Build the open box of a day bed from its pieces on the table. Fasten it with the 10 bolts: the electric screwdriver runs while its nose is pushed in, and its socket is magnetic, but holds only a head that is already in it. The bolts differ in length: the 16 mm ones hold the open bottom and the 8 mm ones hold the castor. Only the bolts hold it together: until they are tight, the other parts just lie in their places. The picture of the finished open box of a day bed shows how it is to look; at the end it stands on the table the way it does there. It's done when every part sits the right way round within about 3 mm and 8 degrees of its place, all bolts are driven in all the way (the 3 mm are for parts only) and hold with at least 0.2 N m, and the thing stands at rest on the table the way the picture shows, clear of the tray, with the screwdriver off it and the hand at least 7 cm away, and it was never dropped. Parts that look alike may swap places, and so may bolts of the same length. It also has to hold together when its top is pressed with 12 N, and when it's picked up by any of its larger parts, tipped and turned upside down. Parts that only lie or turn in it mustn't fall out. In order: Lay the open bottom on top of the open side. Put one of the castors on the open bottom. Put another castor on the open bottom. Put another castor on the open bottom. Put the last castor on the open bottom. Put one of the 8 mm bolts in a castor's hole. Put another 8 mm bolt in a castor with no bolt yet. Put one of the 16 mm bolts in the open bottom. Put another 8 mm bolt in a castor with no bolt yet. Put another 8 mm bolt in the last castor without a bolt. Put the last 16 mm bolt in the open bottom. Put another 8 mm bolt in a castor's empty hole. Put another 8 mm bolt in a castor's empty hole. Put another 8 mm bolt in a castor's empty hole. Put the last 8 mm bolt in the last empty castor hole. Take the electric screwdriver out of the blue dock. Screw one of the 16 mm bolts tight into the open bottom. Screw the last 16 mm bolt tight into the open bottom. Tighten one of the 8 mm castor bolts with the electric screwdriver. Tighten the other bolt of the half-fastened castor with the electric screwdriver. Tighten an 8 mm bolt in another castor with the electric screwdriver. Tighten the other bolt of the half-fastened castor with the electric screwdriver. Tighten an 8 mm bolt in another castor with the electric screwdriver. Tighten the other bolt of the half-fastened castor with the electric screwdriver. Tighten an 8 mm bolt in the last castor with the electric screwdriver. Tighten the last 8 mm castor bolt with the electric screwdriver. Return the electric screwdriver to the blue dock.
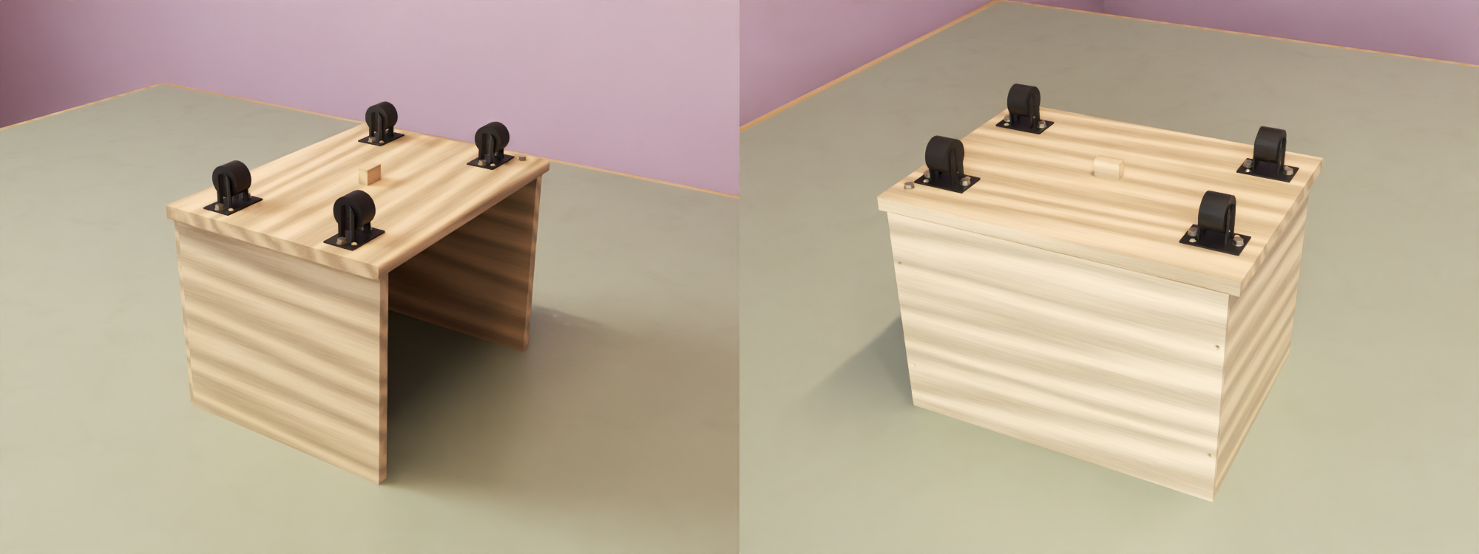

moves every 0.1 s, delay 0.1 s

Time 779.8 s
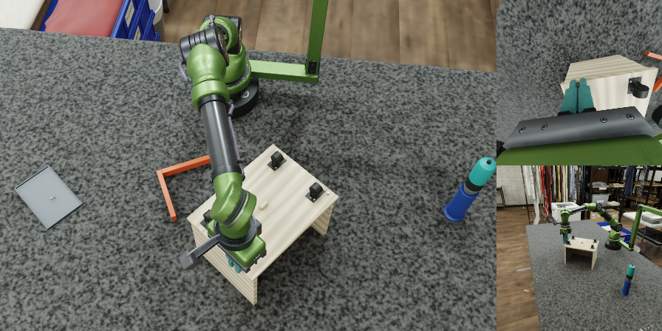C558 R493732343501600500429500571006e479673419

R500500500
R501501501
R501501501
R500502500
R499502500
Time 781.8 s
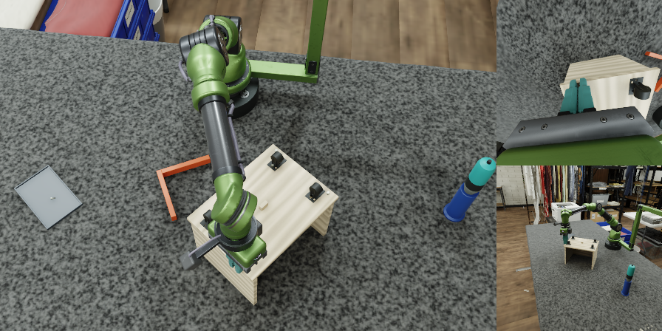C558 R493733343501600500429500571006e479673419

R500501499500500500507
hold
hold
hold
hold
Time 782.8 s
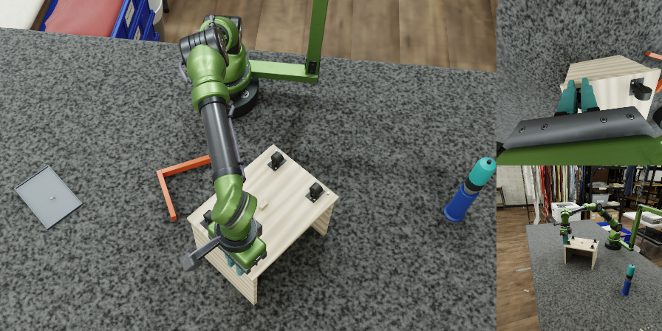C558 R493733343501600500429500571013e479674419

hold
hold
hold
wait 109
R500498500
R500496500
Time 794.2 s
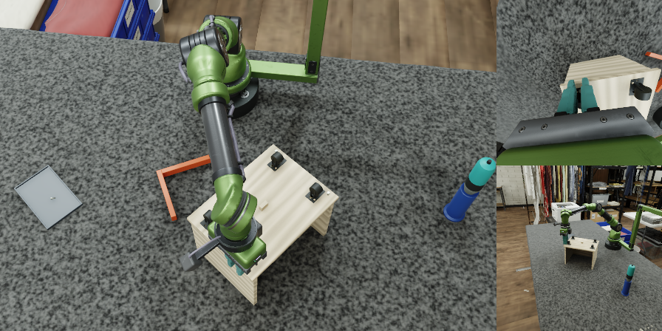C558 R493733343501600500429500571013e479674419

R499491499
R497486498500501500500
R492484498501504500500
R486485498502509500500
R477491499502516500500
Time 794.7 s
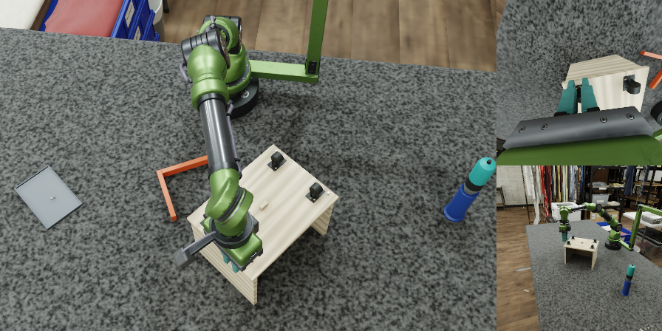C558 R491727342501600501432500574013e479674419

R470499501503522499500
R464506502505527499500
R462510503505529500500
R461513505505530500500
R461513506505531500513
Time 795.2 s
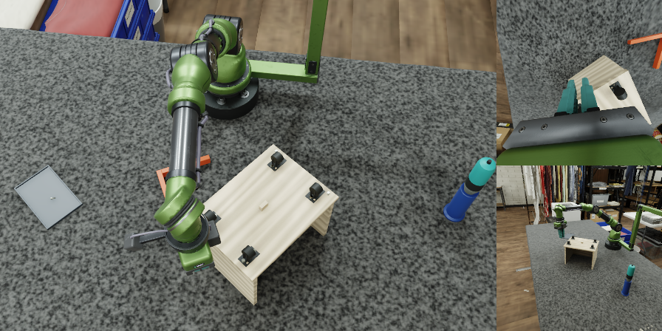C558 R473728343504600507472494596013e474678416

R463513507506531500500
R463513509506531501500
R463514511506531501500
R462515512506530501500
R462514513506530501500
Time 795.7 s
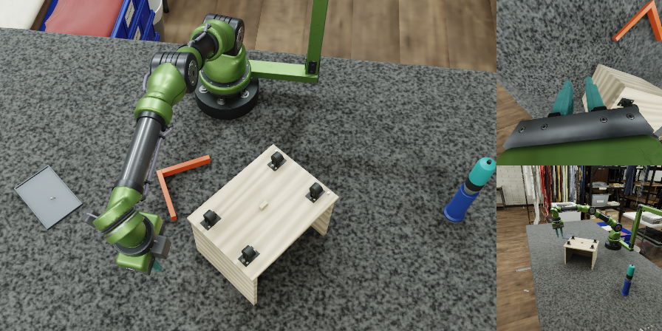C558 R452736348510598514529483594026e465682415

R463512515506531501500
R464511517506531502500
R465510518506530502500
R465511518506530502500
R465512519507530502500
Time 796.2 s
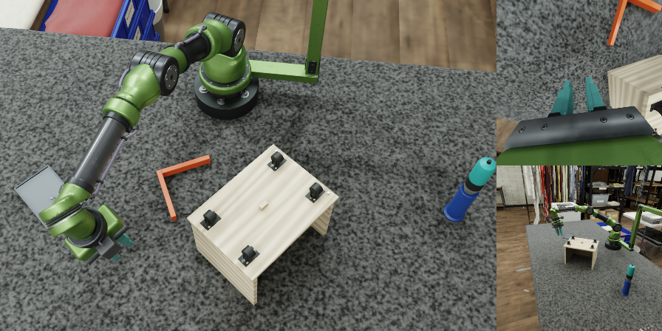C558 R433742356516597518576476561026e455685417

R467513519507530501500
R468513520507530502500
R469513522508530502500
R469513523508530502500
R470513524508530502500
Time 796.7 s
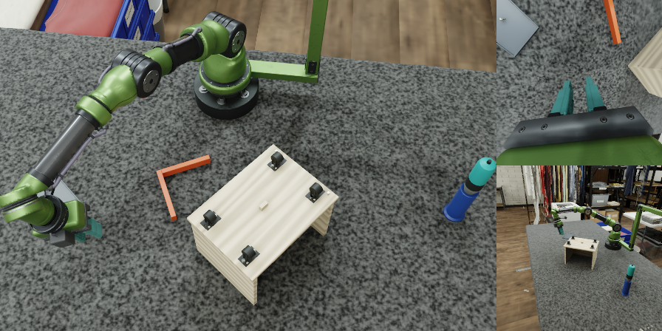C558 R415749368524595519596474507026e445688420

R471512525508530502500
R472512526508530502500
R473513527508530502500
R474513527509530502500
R474512528509530502500e482506513
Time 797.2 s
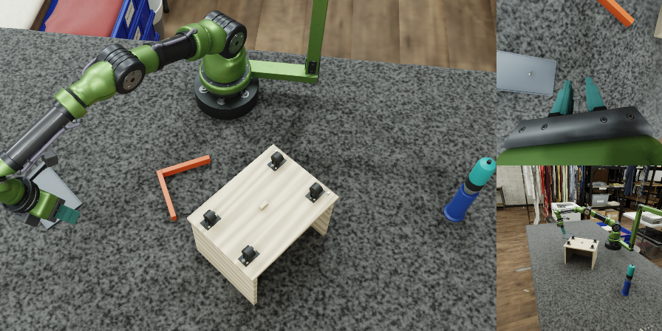C558 R400756381532593518585481450026e437691425

R474511529509530502500
R475512530509529501500
R479514528509527501500
R482515524508524501500
R486515519506519501500
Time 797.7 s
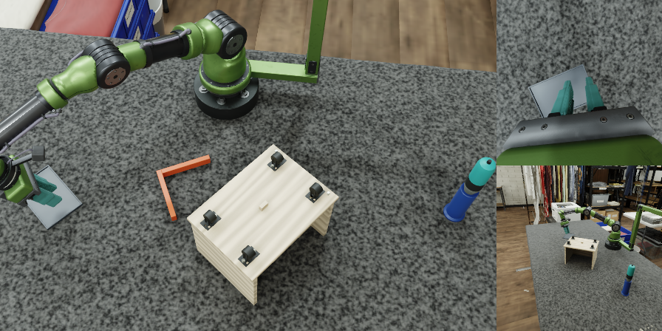C558 R387763397538591514547494412026e428694432

R490514514504513501500
R496511507503507501500
R499507503
R500504500500500500500
hold
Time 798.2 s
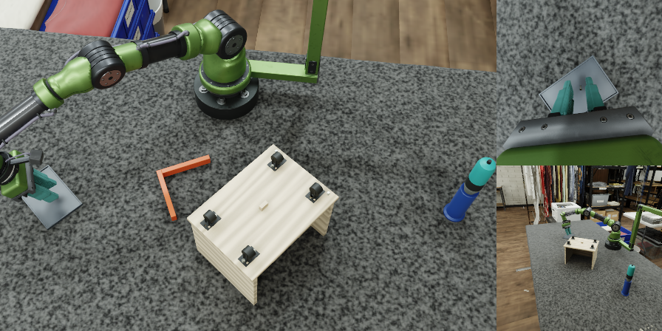C558 R384768402539591513531500405026e425697433

hold
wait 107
R500500500500500500484
hold
R500502501
R500504501
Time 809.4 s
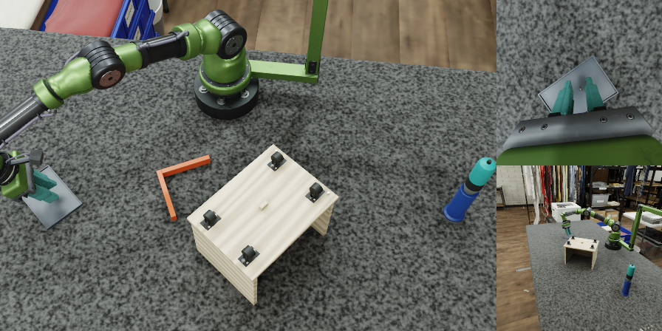C558 R384769401540591513531500405019e425697433

R500504500
R500505500
R500505500
R501505501
R500505500
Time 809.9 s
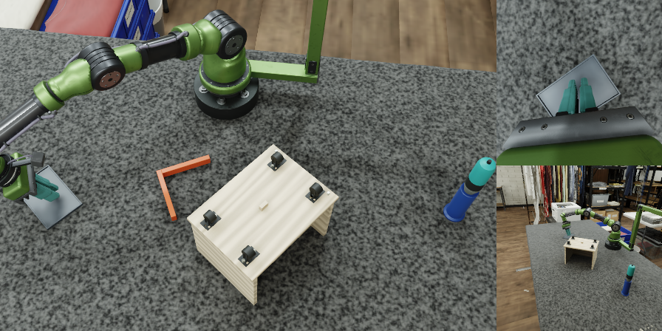C558 R384771402540591513531500405010e425698433

R500506500
R500505500
R500504500
hold
R500501500
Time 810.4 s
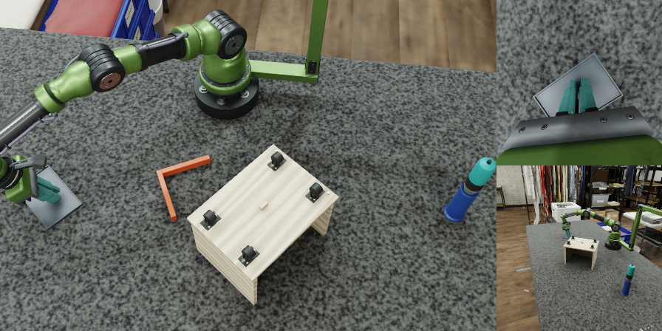C558 R384774402540591513531500405010e424699433

hold
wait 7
R500500500500499500490
hold
R500500500500500500500
hold
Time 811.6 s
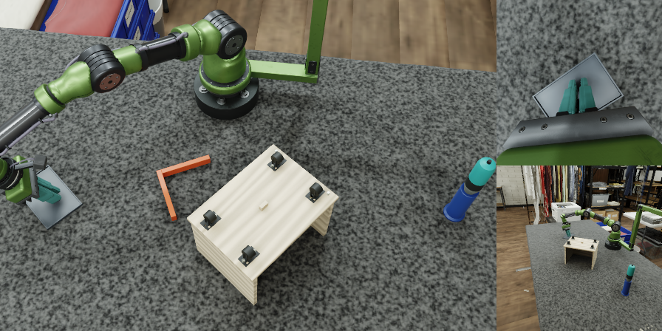C558 R384774402540591513532500405006e424699433

hold
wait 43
R500499500
R500496500
R503491498500497500500
R507487494499494500500
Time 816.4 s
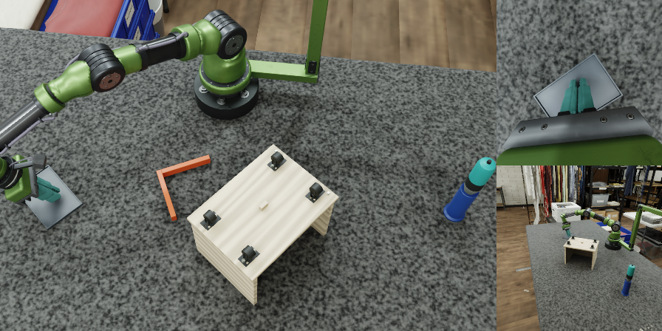C558 R384773402539591513532500405006e424699433

R514482488498488501500
R522479482497482501500
R529477478496476501500
R534476476496472501500
R536476475496470501500
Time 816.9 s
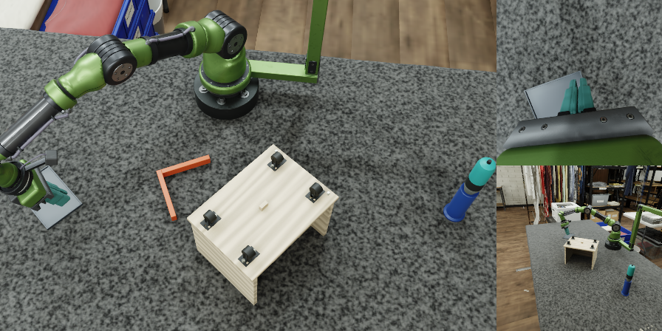C558 R395762393533592520560496420006e432690430

R536476476496470501500
R537476477496470500500
R539475479496470500500
R540476481497470500500
R540477484497470501500
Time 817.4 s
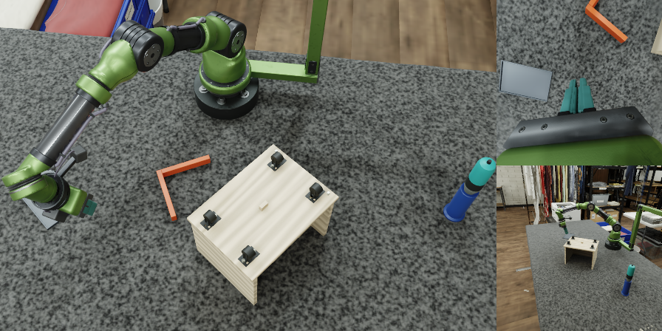C558 R415749381517595527594493466006e447677427

R540478486497470501500
R541478486497470500500
R542479487498470500500
R542480489498470501500
R543480491498470501500
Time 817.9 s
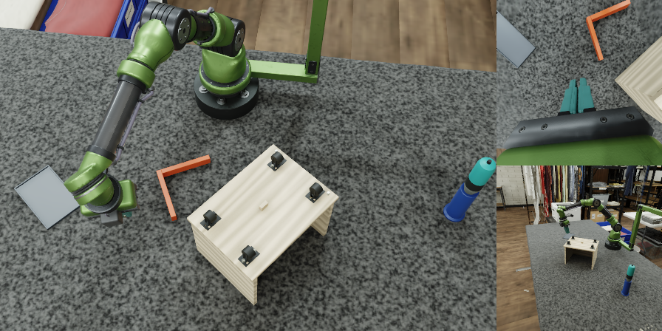C558 R438737374500596527597494522006e462667429

R542479493498470500500
R542479496499470501500
R542480498499470501500
R542481499499470501500
R541483500499470502500
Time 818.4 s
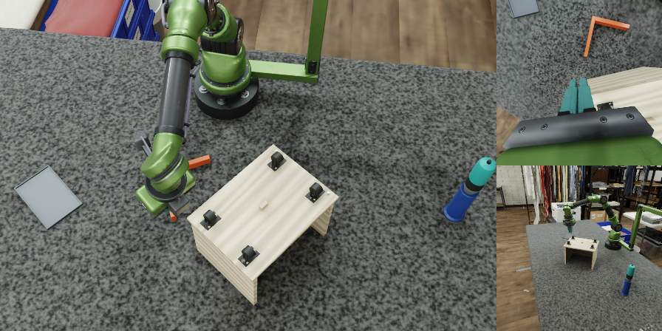C558 R460726371485597519570497571006e473659435

R540487502499470502500
R539490503499470502500
R539494505499470502500
R540498507499470503500
R539501509498470503500
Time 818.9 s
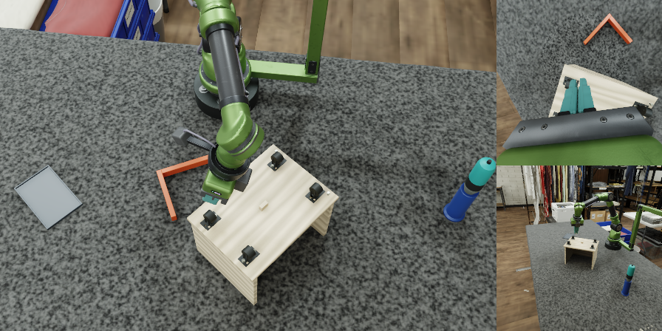C558 R482721373473596505520501598006e481653444

R538502510498470503500
R537504511499470504500
R537505512499470504500
R536505513499470504500
R535505515499471505500
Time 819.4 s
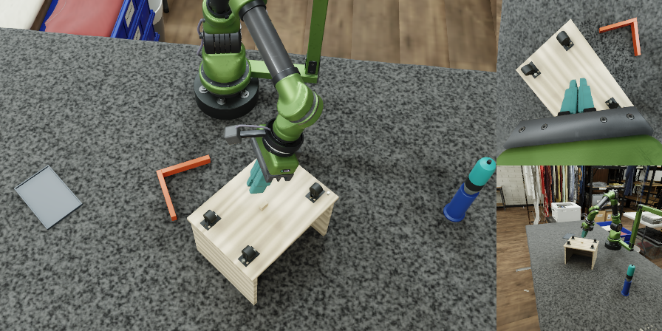C558 R502722378469594485464503593006e486649453

R530507515499474505500
R524511513499479504500
R517513509499485502500
R510515505499491501500
R504514502500496501500
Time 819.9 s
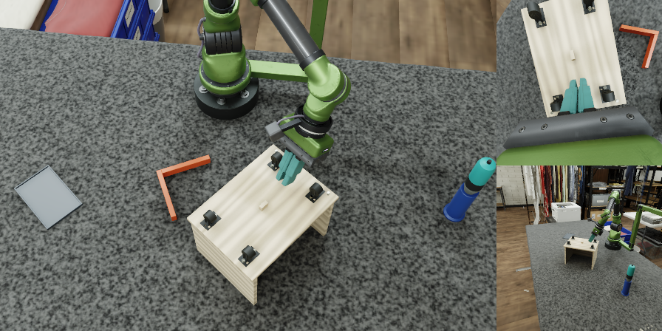C558 R516728385471591471431501572006e488648459

R502511501
R501507501
R500504501
R500502500
hold
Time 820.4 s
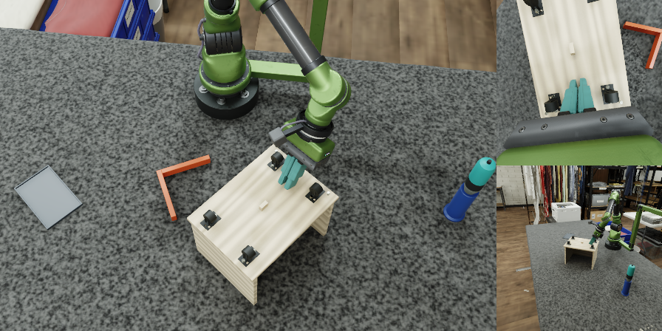C558 R516732385470591471429500571006e489648457

R500500500500499500500
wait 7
R500500500500500500514
R500500500500500500504
R500500500499500500500
R500499500496500503500
